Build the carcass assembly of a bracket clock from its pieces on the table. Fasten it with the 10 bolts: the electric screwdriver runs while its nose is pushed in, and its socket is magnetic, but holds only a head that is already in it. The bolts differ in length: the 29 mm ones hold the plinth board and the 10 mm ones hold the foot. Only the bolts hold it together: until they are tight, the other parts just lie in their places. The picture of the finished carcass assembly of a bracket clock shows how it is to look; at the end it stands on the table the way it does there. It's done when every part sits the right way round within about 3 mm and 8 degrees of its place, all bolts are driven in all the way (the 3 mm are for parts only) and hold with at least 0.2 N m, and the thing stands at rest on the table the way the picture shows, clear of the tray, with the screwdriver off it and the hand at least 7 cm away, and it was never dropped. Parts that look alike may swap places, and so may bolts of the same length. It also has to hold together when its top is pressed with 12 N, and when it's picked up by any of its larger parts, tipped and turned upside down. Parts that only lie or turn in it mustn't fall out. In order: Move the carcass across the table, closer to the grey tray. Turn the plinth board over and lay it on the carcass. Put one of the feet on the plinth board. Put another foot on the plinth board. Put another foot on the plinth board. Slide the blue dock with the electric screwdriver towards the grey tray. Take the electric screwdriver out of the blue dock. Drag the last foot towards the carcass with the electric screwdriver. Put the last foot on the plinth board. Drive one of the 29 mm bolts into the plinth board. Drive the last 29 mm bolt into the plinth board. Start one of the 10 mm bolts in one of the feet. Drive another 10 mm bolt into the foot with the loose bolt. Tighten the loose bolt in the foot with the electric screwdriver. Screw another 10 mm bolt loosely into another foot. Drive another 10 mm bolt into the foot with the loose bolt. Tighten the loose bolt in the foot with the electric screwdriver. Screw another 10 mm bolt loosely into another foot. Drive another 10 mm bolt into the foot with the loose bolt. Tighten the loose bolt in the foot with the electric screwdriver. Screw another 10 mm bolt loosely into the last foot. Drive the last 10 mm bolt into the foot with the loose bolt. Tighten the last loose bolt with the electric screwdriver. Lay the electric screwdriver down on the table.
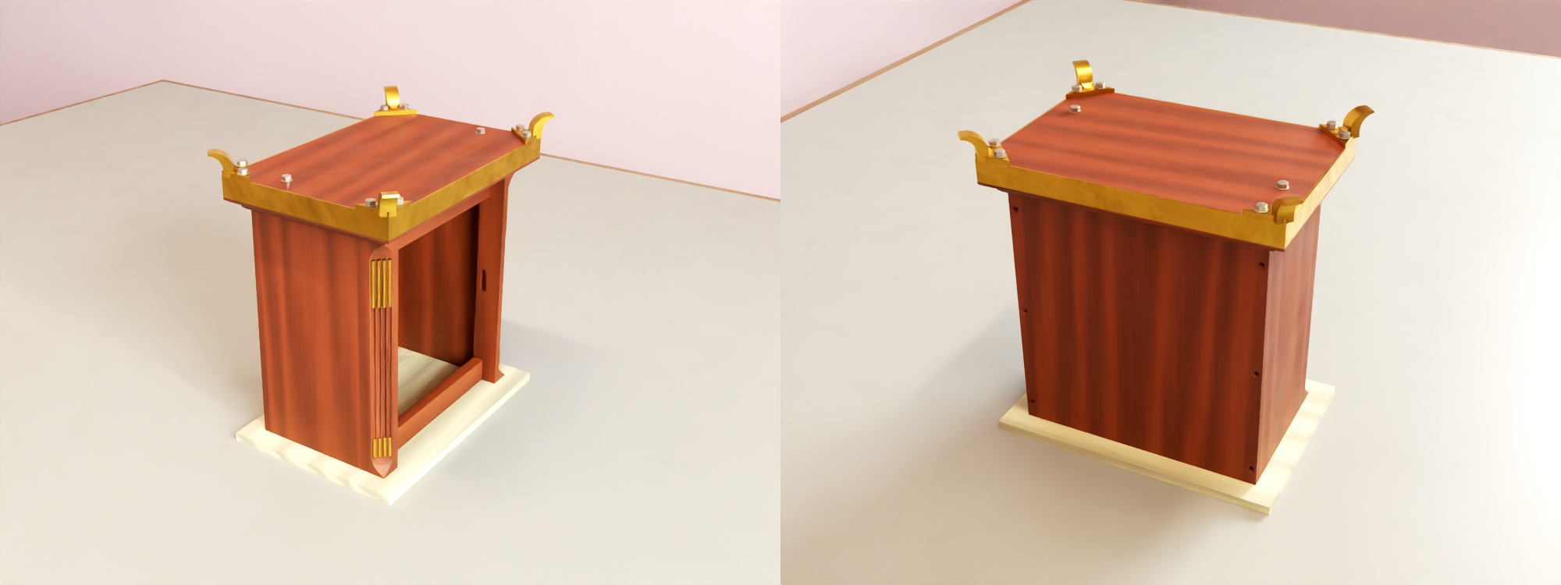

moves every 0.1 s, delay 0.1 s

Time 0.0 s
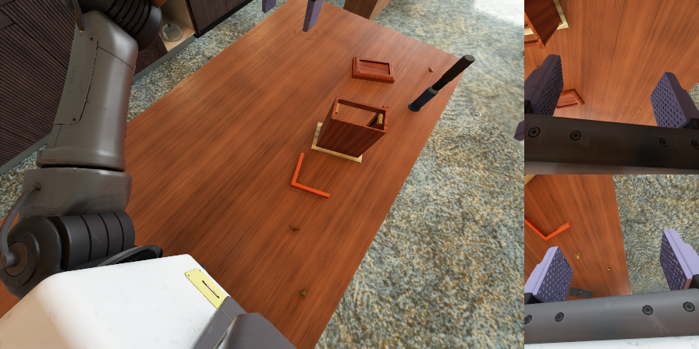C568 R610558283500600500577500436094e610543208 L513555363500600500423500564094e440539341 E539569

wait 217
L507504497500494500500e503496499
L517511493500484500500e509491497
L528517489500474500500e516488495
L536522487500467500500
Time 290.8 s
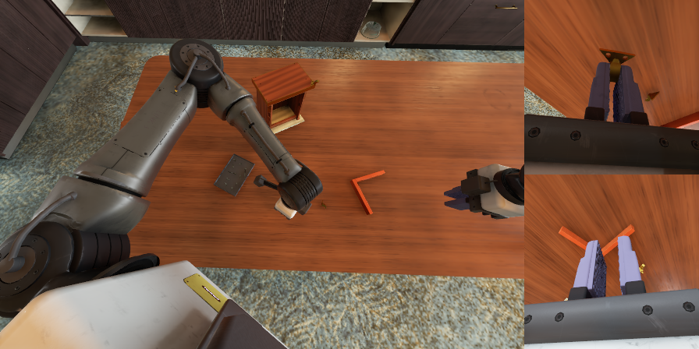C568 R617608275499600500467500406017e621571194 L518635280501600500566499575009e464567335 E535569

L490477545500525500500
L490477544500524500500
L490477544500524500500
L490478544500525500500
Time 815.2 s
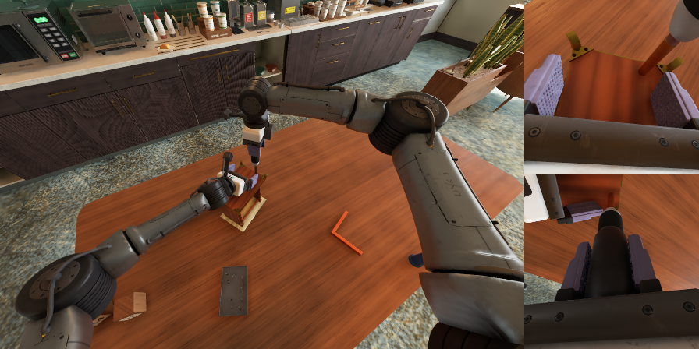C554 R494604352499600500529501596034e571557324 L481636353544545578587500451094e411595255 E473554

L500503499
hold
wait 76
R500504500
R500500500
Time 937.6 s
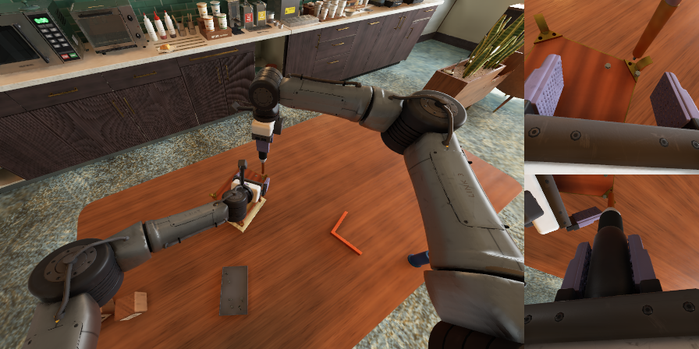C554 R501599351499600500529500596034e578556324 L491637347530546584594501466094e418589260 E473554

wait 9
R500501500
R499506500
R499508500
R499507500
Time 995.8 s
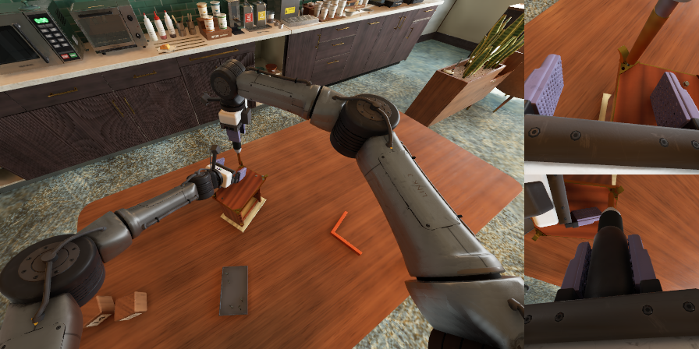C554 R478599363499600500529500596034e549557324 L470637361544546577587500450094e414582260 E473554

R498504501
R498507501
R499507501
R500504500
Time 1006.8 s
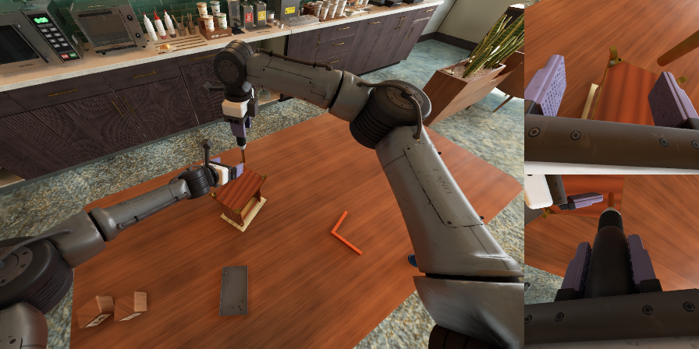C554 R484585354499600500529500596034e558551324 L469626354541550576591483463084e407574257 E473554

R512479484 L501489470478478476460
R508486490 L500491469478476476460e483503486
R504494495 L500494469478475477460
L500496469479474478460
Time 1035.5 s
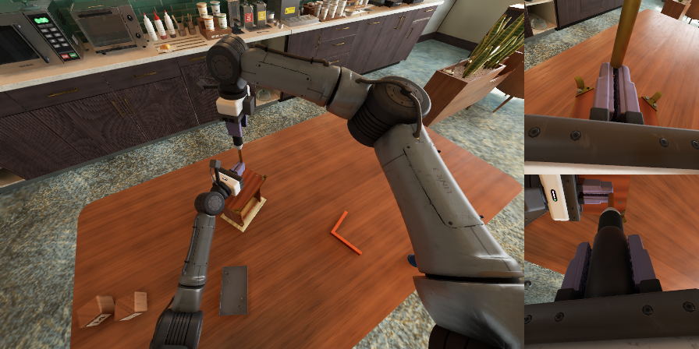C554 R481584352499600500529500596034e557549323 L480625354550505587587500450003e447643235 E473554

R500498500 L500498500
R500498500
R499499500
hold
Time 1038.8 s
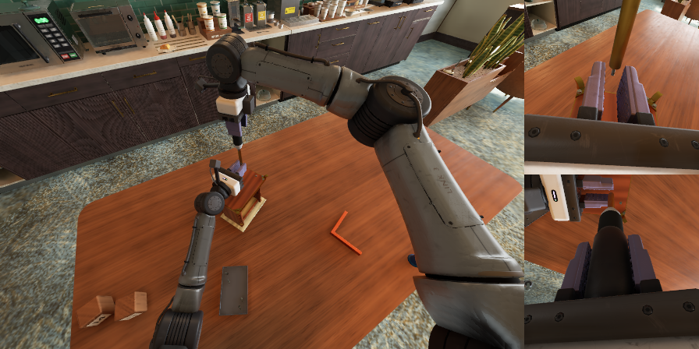C554 R481583352499600500529500596034e557549323 L480624353550504587587500450020e447643235 E473554

R500500503 L493501492499500501540
R500503507 L488503489495500503540
R500512514 L485510503485500509540
R501521521 L485516520476500513540e488477528
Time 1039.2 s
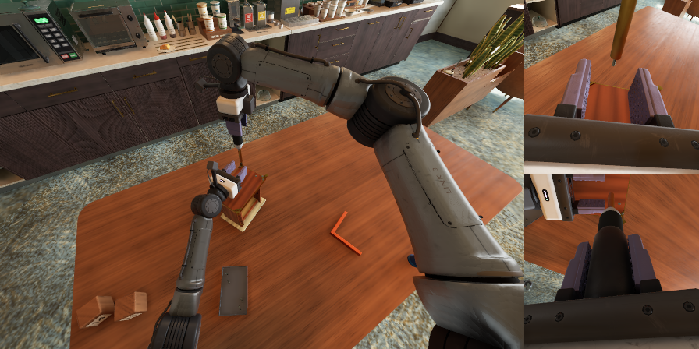C554 R481584354499600500529500596034e556549323 L477625351550508587587500450046e446644233 E473554

R502524526 L485517529476500513539
R502524524e493511501 L485518526481500511500
R501522513 L491517513489500506500
R501518504 L496515503
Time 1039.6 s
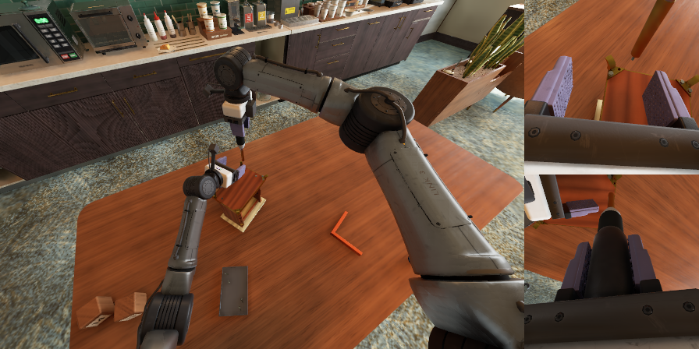C554 R482593363499600500529500596034e554554324 L471632360545542579587500450080e442633245 E473554

R500509500 L500512499
L500508500
R500498501 L500504501
hold
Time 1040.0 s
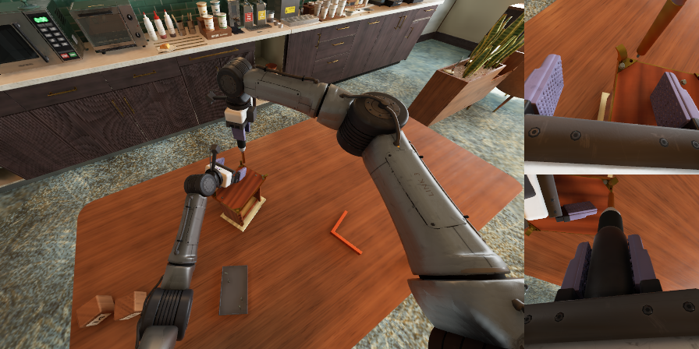C554 R482598364499600500529500596034e553557324 L470637361544546577587500450094e442632246 E473554

hold
L500501500500500501500
hold
hold
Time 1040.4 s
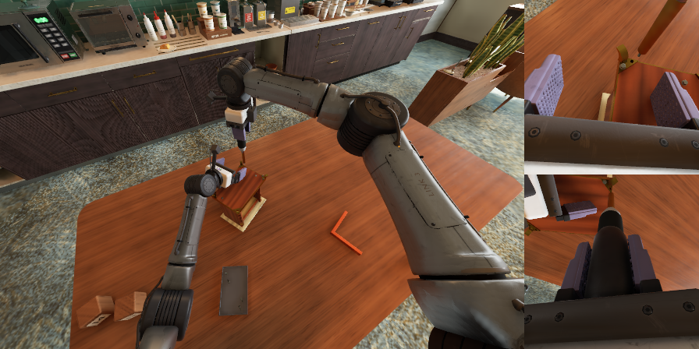C554 R482598364499600500529500596034e553557324 L470637361544546577587500450094e442632246 E473554

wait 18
R498503500
R497507500
R497508500
R498505500
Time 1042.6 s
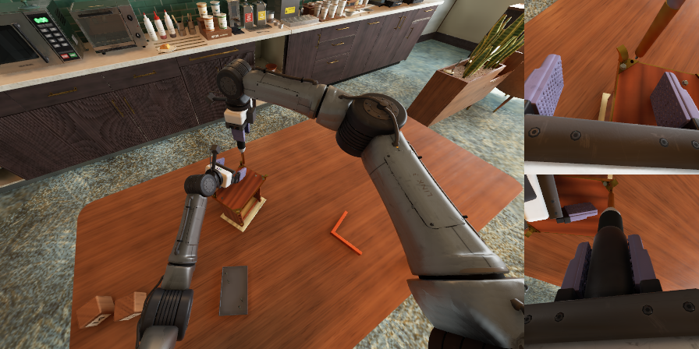C554 R482600364499600500529500596034e553557324 L470637361544546577587500450094e442632246 E473554

R499503500
R500502500
R500502500
R500502500
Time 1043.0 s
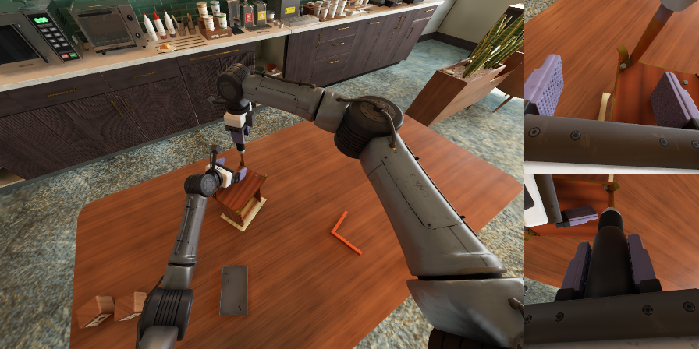C554 R481602364499600500529500596034e552559324 L470637361544546577587500450094e442632246 E473554

hold
hold
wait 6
R501500500
R501500501
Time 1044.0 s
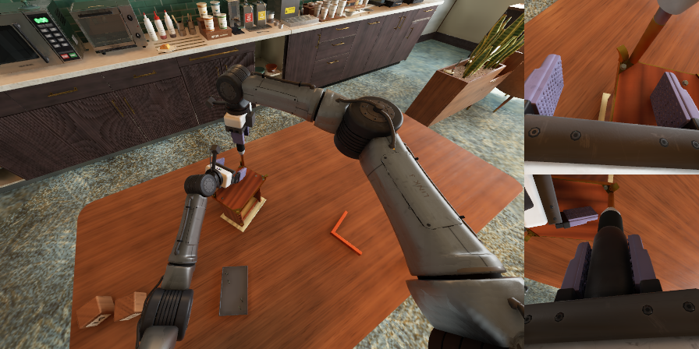C554 R481602364499600500529500596034e552559324 L470637361544546577587500450094e442632246 E473554

hold
R499499501
hold
R498499500
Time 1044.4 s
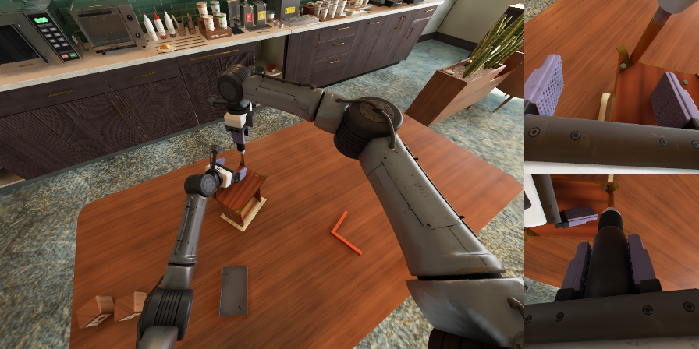C554 R481602364499600499529501596034e552559324 L470637361544546577587500450094e442632246 E473554

R498499499
hold
R500500498
hold
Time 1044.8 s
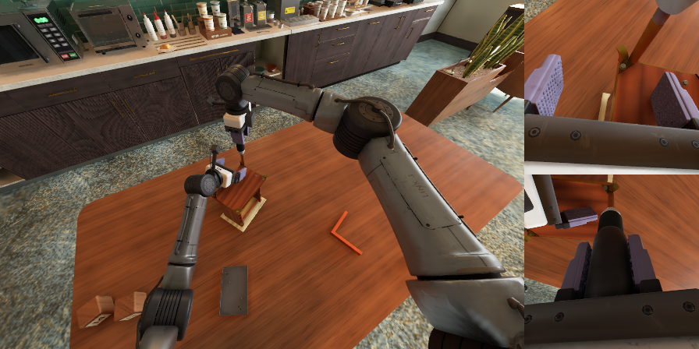C554 R481602364500600500529500596034e552559324 L470637361544546577587500450094e442632246 E473554

R501500499
R501500500
hold
R499500501
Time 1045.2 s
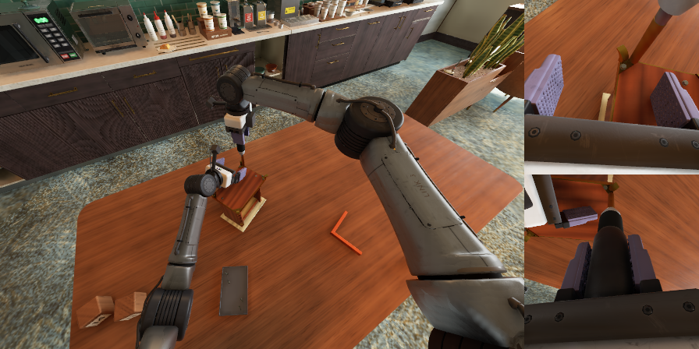C554 R481603364499600500529500596034e553559324 L470637361544546577587500450094e442632246 E473554

hold
hold
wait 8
R500501500
R500503499
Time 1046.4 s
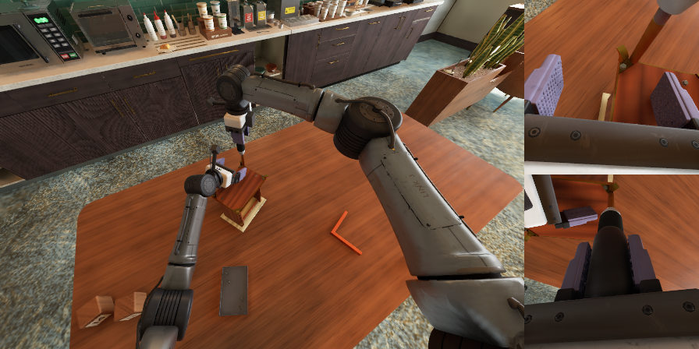C554 R481603364500600500529500596034e552559324 L470637361544546577587500450094e442632246 E473554

R500504499
R500505500
R500505500
R500505500
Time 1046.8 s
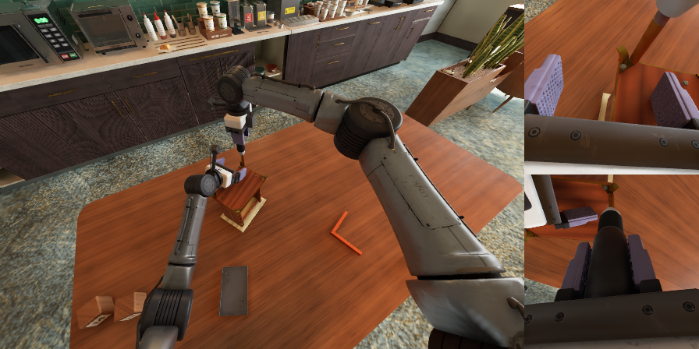C554 R481603364499600500529500596034e552559324 L470637361544546577587500450094e442632245 E473554

R499505499
hold
hold
hold
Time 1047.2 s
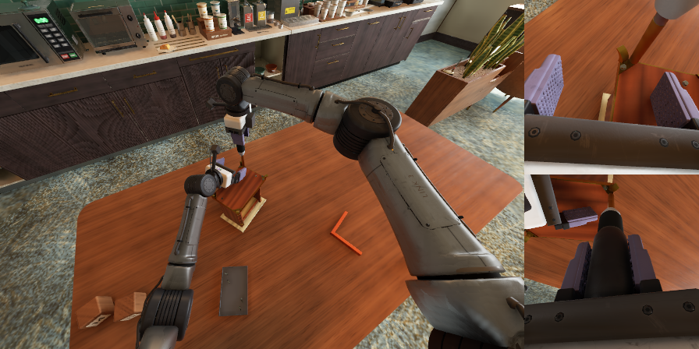C554 R481603364500600500529500596034e552560324 L470637361544546577587500450094e442632245 E473554

R500505500
hold
hold
hold
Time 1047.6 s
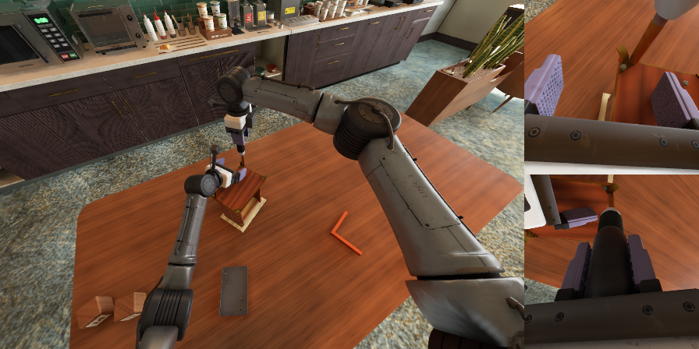C554 R481604364500600500529501596034e552560324 L470637361544546577587500450094e442632245 E473554

R500504499
hold
hold
hold
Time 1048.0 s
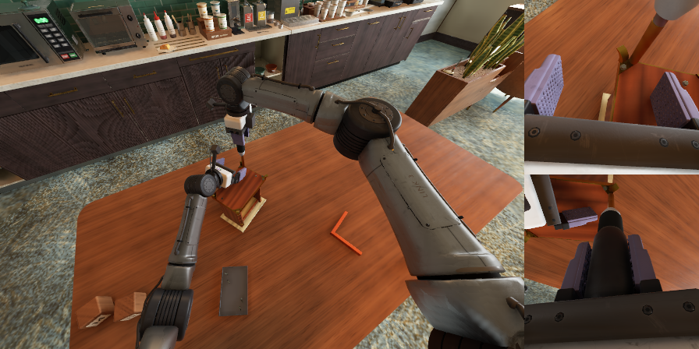C554 R481604364499600500529500596034e552560324 L470637361544546577587500450094e442632245 E473554

hold
R500505499
hold
hold
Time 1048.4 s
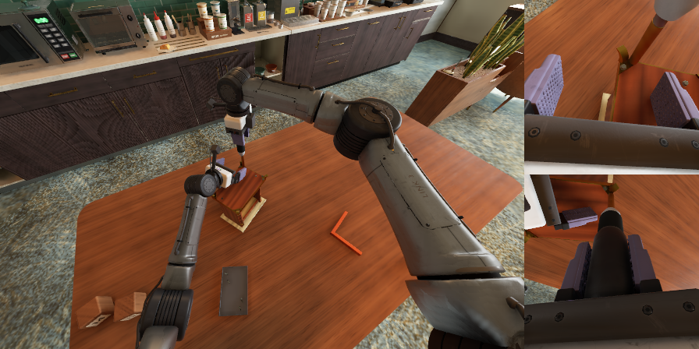C554 R481604364499600500529500596034e552560324 L470637361544546577587500450094e442632245 E473554

hold
hold
hold
hold
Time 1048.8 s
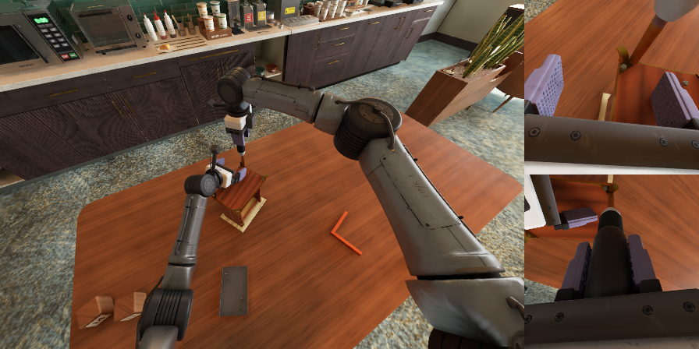C554 R481604364499600500529500596034e552560324 L470637361544546577587500450094e442632245 E473554

hold
hold
R500505499
hold
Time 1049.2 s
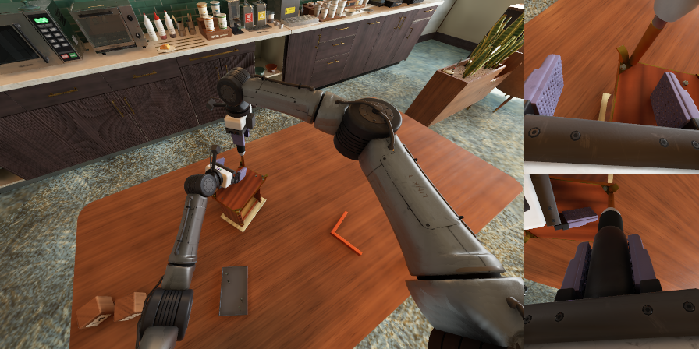C554 R481604364499600500529500596034e552560324 L470637361544546577587500450094e442632245 E473554

hold
hold
hold
hold
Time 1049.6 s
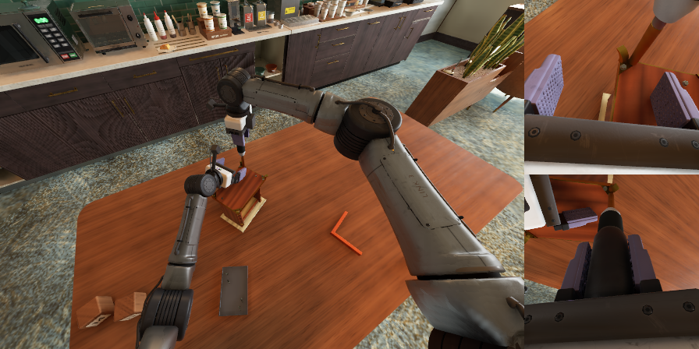C554 R481604364499600500529500596034e553560324 L470637361544546577587500450094e442632245 E473554

R500505500
hold
hold
hold
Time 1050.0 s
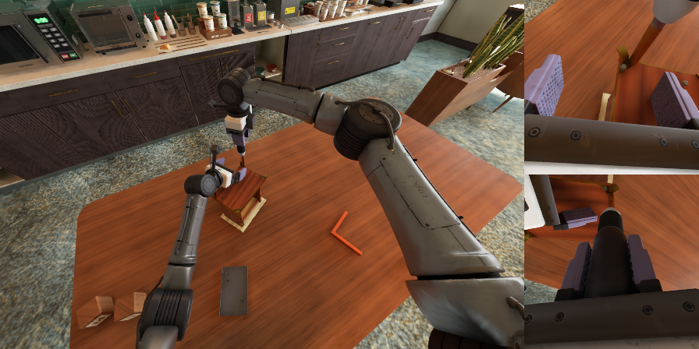C554 R481604364499600500528500596034e552560324 L470637361544546577587500450094e442632245 E473554

hold
hold
hold
hold
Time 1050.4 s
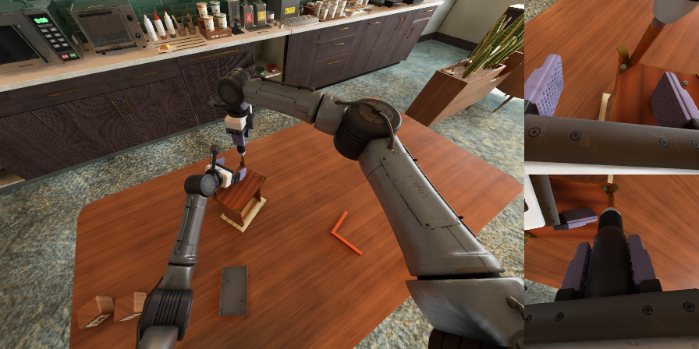C554 R481604364499600500529500596034e552560324 L470637361544546577587500450094e442632245 E473554

hold
hold
hold
hold
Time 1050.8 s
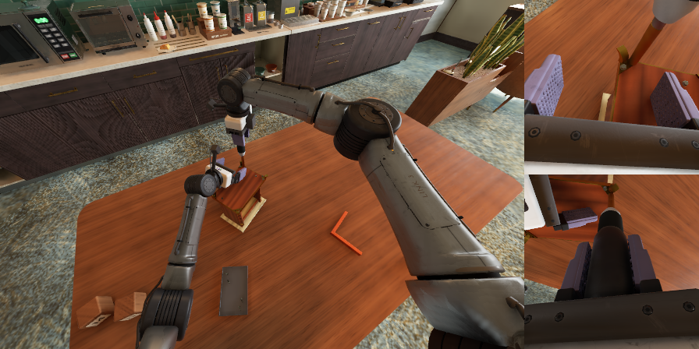C554 R481604364499600500529500596034e552560324 L470637361544546577587500450094e442632245 E473554

hold
hold
R500501499
R500497499
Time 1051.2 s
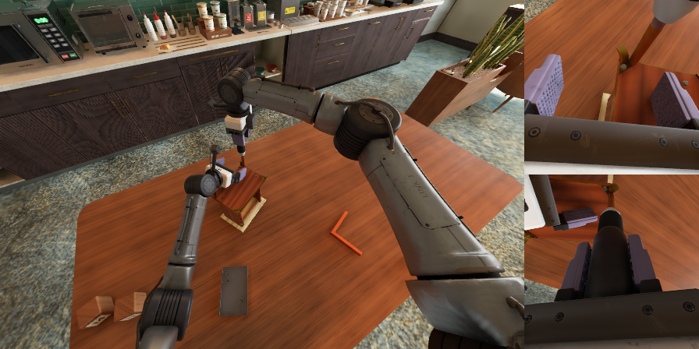C554 R481604364499600500529500596034e552560324 L470637361544546577587500450094e442632245 E473554

R500494500
R499491500
R496488499e496491499
R494490499
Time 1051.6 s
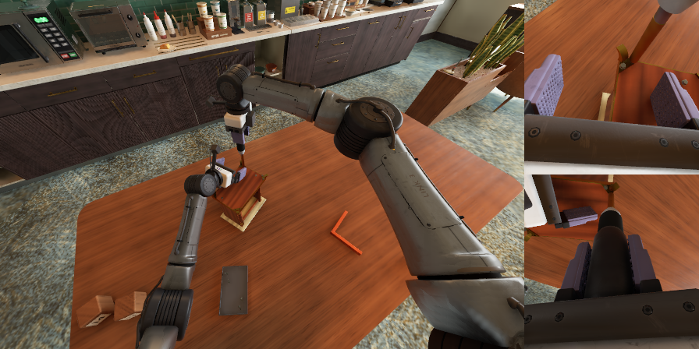C554 R481602364499600500529500596034e552559324 L470637361544546577587500450094e442632246 E473554

R491495499
R490498498
R493499498
hold
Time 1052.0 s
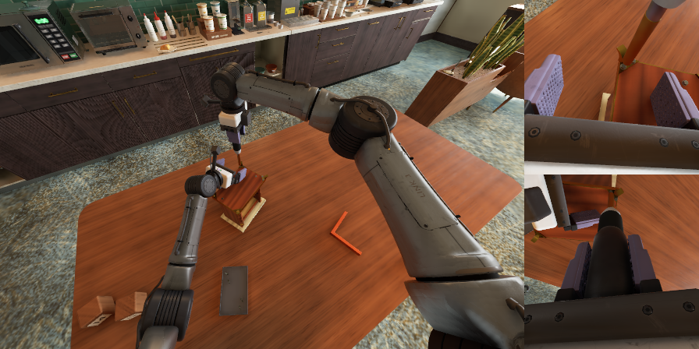C554 R477601363499600500529500596034e549558324 L470638361544546577587500450094e442632245 E473554

hold
hold
hold
hold
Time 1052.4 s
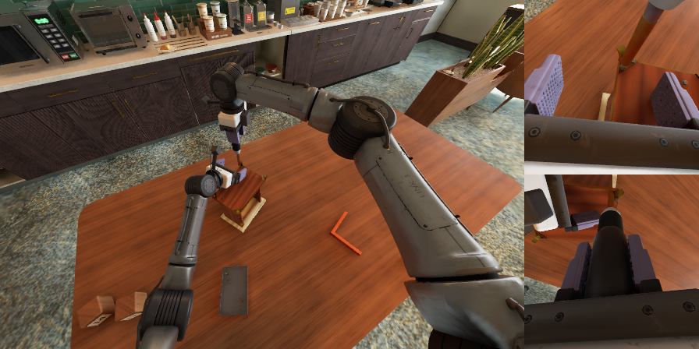C554 R477601363499600500529500596034e549558324 L470638361544546577587500450094e442632245 E473554

hold
hold
hold
hold
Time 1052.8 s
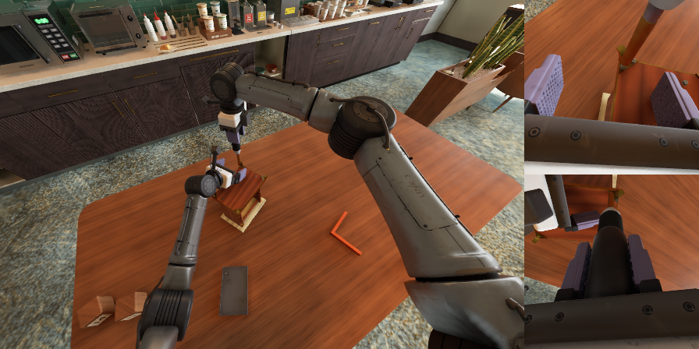C554 R477601363499600500529500596034e549558324 L470638361544546577587500450094e442632245 E473554

hold
hold
hold
hold
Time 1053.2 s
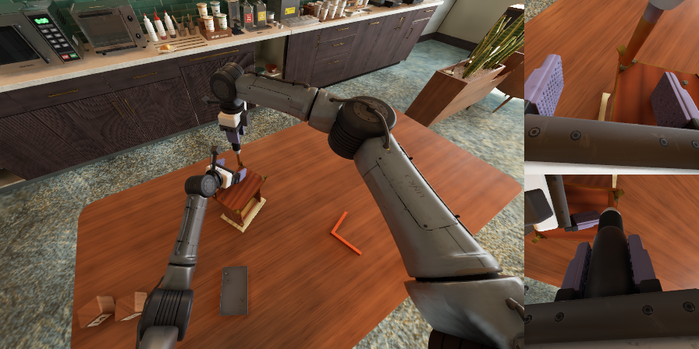C554 R477601363499600500529500596034e549558324 L470638361544546577587500450094e442632245 E473554

hold
hold
hold
hold
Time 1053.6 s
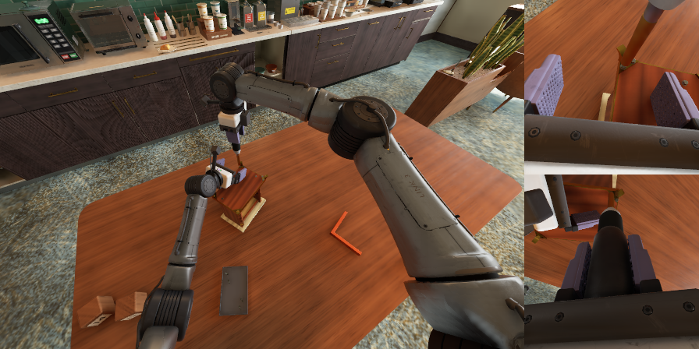C554 R477601363499600500529500596034e549558324 L470638361544546577587500450094e442632245 E473554

hold
R500501500
R500504500
R500505500
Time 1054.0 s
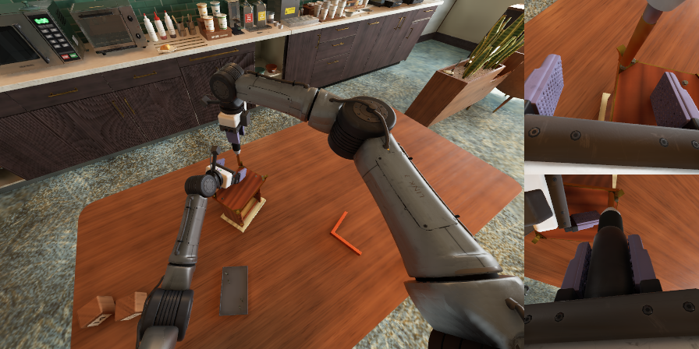C554 R477601363499600500529500596034e549558324 L470638361544546577587500450094e442632245 E473554

R500504500
R500502500
R500501500
hold
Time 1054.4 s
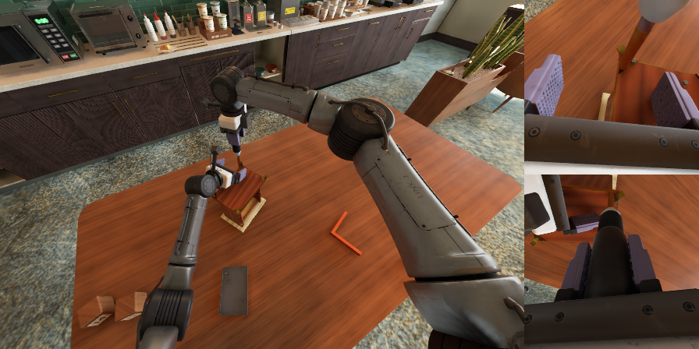C554 R477603363499600500529500596034e549559324 L470638361544546577587500450094e442632245 E473554

R500500500
hold
hold
hold
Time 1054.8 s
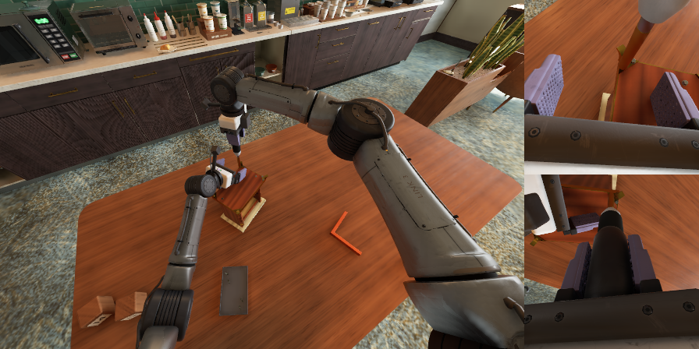C554 R477603363499600500529500596034e549560324 L470638361544546577587500450094e442632245 E473554

hold
hold
hold
R501500499
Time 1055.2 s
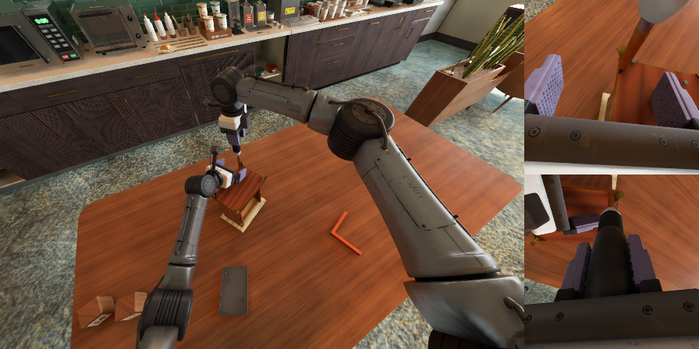C554 R477603363499600500529500596034e549560324 L470638361544546577587500450094e442632245 E473554

R502500499
R501500501
hold
R499499501
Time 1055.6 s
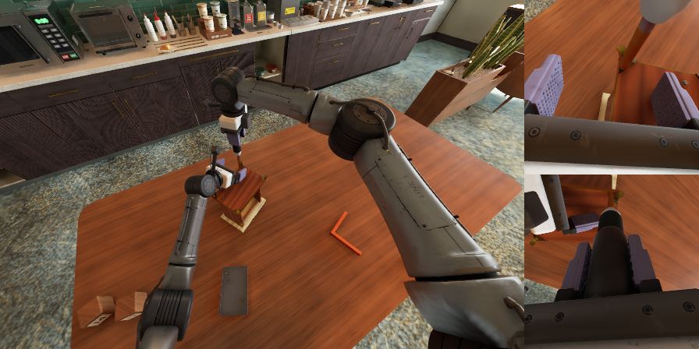C554 R477603364499600500529501596034e549560324 L470638361544546577587500450094e442632245 E473554

R498499500
hold
R498499499
R499499499
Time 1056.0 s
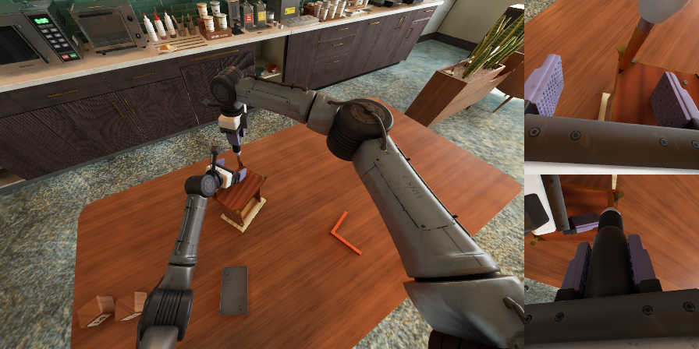C554 R477603364500600500529500596034e548560324 L470638361544546577587500450094e442632245 E473554

R500499498
hold
R501500499
R501500501
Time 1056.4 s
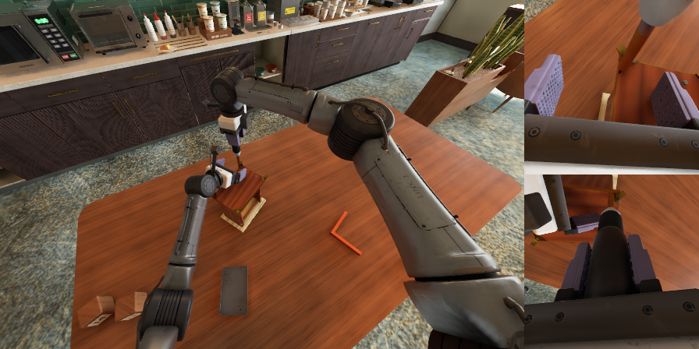C554 R477603363499600500529500596034e549560324 L470638361544546577587500450094e442632245 E473554

hold
R500500501
hold
hold
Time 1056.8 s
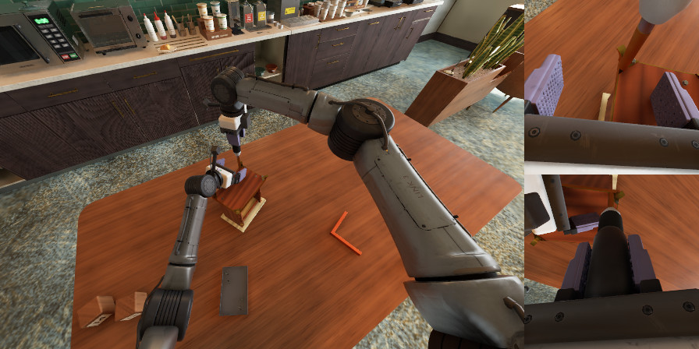C554 R477603363499600500529500596034e549560324 L470638361544546577587500450094e442632245 E473554

hold
hold
hold
hold
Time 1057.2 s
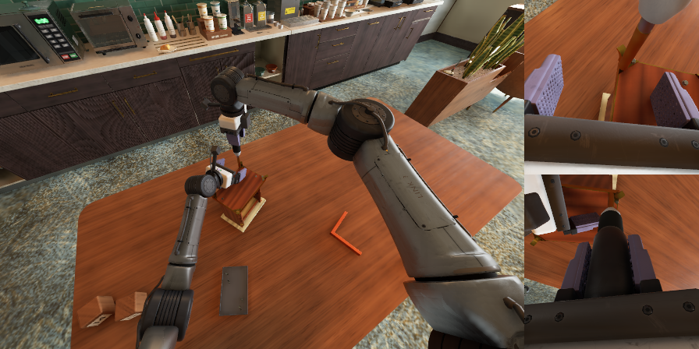C554 R477603363499600500529500596034e549560324 L470638361544546577587500450094e442632245 E473554

hold
hold
hold
R500501500
